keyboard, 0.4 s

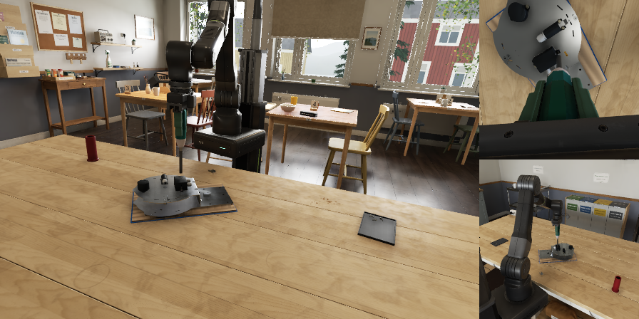R -172 230 882, -1 100 1, 15 -1 99, 31. Base. Camera 1227, 2 34 94, 100 -5 0

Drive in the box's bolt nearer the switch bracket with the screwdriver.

> d4 f19 w3 x10
